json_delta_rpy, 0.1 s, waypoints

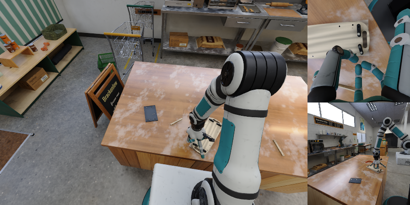R 405 -16 69, -5 -18 -98, 0 98 -18, 13, tips 0 -15 132, 112 -36 130, 9 11 131, -9 11 132, -110 -36 131. Base. Camera 17 198 900, 61 9 -78, 15 -99 0

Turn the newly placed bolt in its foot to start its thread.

{"arm": {"position": {"x": 8.5, "y": 4.9, "z": -8.1}, "rotation": {"roll": 9.9, "pitch": -3.0, "yaw": 4.3}, "grip": 0.11, "thumb": {"thumb_x": 0.0, "thumb_y": -2.0, "thumb_z": 1.3}, "index": {"index_x": 1.0, "index_y": -0.4, "index_z": -1.1}, "middle": {"middle_x": 1.1, "middle_y": 2.1, "middle_z": 1.4}, "ring": {"ring_x": -1.1, "ring_y": 1.9, "ring_z": 1.4}, "little": {"little_x": -2.3, "little_y": -0.9, "little_z": -1.8}}, "base": {"forward": 0.0, "left": -0.2, "turn_left": 0.0}}
